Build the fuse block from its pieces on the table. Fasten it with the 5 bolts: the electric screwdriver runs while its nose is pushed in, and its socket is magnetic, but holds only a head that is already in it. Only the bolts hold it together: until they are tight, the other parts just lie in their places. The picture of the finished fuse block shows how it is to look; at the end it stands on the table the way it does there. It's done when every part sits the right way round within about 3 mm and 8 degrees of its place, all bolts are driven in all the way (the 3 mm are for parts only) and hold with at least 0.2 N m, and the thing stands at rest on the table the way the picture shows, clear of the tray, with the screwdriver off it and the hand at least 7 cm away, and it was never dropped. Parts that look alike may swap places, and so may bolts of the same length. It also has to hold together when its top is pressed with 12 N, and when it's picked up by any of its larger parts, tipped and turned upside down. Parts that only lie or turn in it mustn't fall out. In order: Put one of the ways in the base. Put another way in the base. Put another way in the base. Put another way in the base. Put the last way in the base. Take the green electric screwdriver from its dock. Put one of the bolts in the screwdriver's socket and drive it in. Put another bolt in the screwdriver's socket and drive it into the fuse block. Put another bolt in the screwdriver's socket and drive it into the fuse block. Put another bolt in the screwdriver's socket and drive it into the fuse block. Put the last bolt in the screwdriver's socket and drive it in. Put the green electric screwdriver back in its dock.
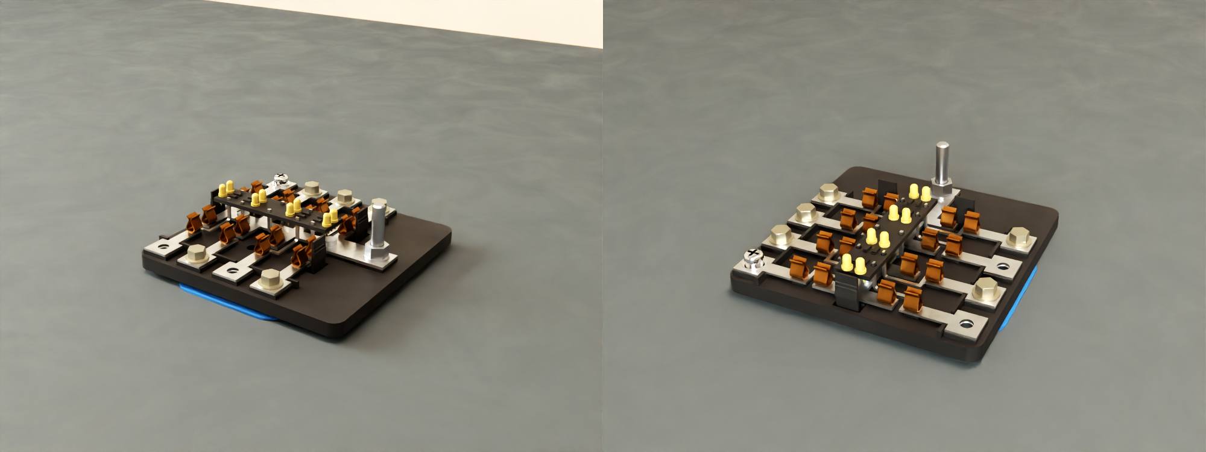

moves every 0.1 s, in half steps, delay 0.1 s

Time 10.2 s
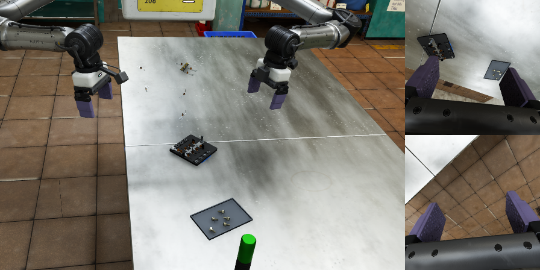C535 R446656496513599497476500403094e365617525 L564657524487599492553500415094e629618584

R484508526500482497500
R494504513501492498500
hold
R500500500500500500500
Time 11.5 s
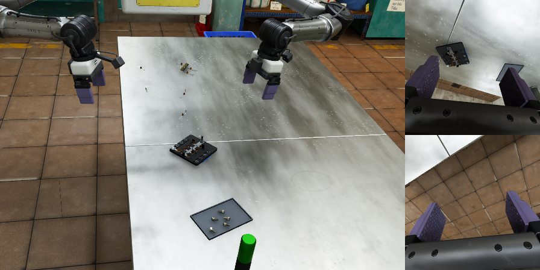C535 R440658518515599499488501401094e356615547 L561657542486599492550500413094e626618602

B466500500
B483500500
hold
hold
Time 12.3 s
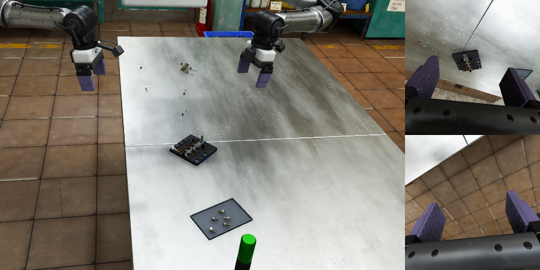C535 R437658532515599499488501401094e353615561 L558657557486599492550500413094e623618617

hold
hold
hold
hold
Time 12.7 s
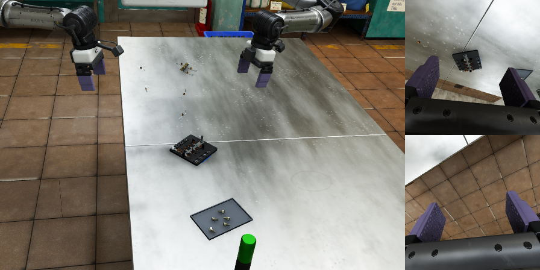C535 R437658532515599499488501401094e353615561 L558657557486599492550500413094e623618617

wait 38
L500500500500500500460
L494504501500498500460
L487510501500498500460
L472522502500494500500
L456532501500488500500
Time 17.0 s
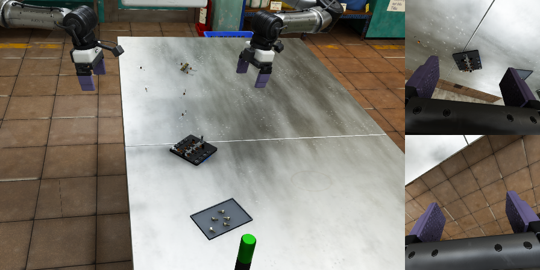C535 R437658533515599499488501401094e353615561 L557658557486599492550500414094e623619616

L439542504501482498460
L428550505501476498460
L422554511501470498460
L420554520501466498460
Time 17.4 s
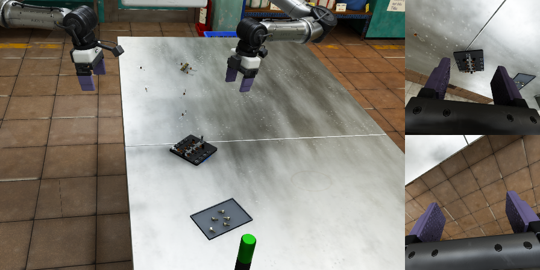C535 R437658532515599499488501401094e353615561 L544668558488599491562500422055e614631608

L424552528501466498466
L429548535501466498500
L435544544501466498500
L436540550503464500500
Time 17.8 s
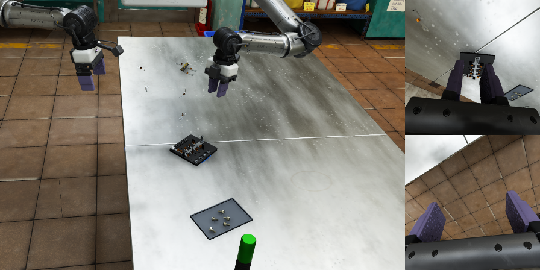C535 R437658532515599499488501401094e353615561 L531677563492599490578500437023e605642606

L437538556503464500500
L437538558503466500500
L439542560501468498500
L440546558501470498500
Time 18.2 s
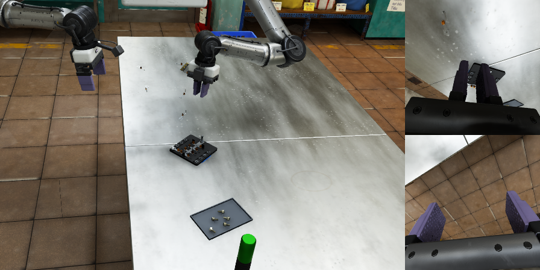C535 R437658532515599499488501401094e353615561 L516686575495599490592500461016e591657609

L447548551500476500500
L460552540502482501500
L477548523502490501500
L491536509
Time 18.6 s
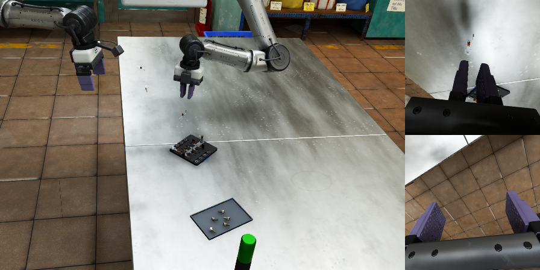C535 R437658533515599499488501401094e353615561 L507695584497599489597500475016e584664614

L499520502
hold
hold
L501500498
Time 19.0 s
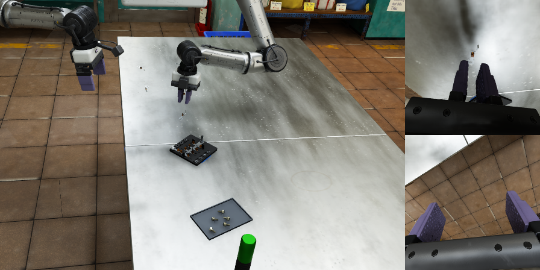C535 R437658532515599499488501401094e353615561 L505700585497599490597500477016e583666616

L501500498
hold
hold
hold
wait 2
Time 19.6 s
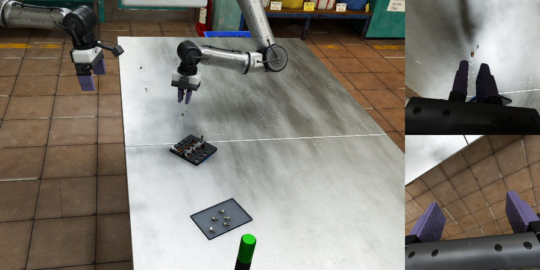C535 R437658532515599499488501401094e353615561 L506700585497599490597500477016e583665616

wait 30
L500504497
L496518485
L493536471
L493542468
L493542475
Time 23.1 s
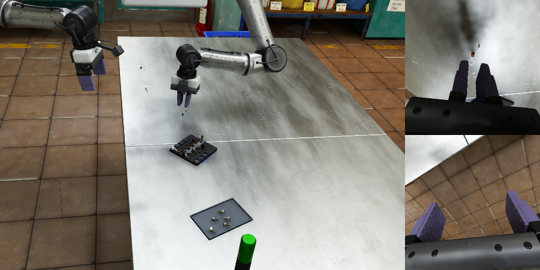C535 R437658533515599499488501401094e353615561 L505704582497599490597500477016e582666616

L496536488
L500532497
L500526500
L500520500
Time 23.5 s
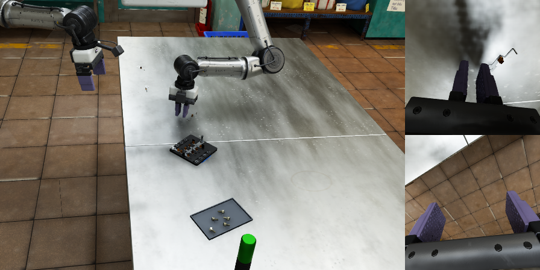C535 R437658532515599499488501401094e353615561 L504712579497599490597500477016e580667616

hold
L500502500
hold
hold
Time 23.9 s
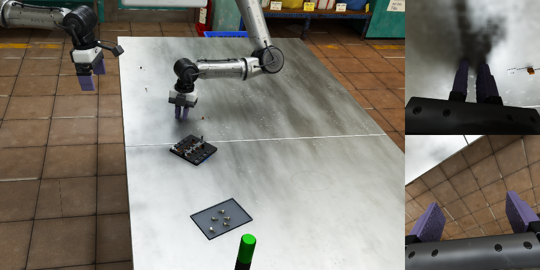C535 R437658532515599499488501401094e353615561 L504714579497599490597500477016e580667616

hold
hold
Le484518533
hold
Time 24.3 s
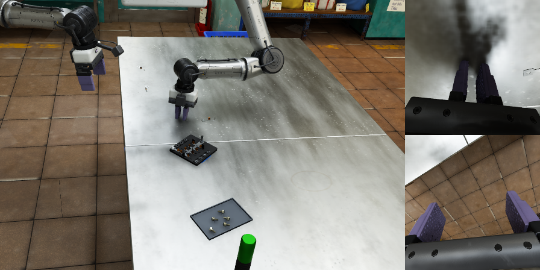C535 R437658532515599499488501401094e353615561 L504714579497599490597500477016e580667616

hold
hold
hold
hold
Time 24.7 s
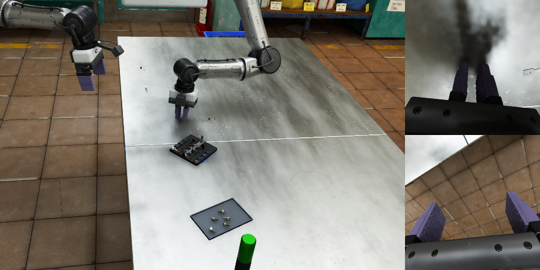C535 R437658532515599499488501401094e353616561 L504714579497599490597500477016e578669620

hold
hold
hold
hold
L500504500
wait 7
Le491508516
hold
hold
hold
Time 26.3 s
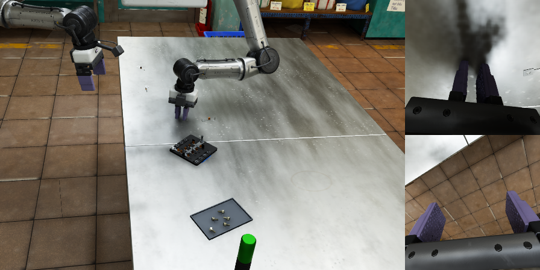C535 R437658533515599499488501401094e353616561 L504714579497599490597500477016e577670622

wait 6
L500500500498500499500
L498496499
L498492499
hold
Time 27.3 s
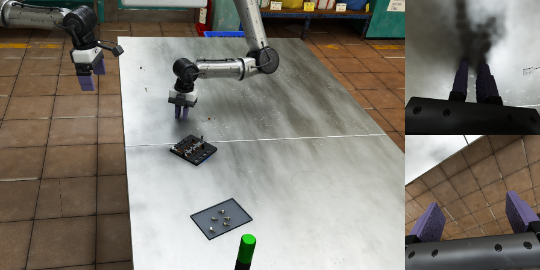C535 R437658533515599499488501401094e353616561 L504713579498599489597500477016e577670622

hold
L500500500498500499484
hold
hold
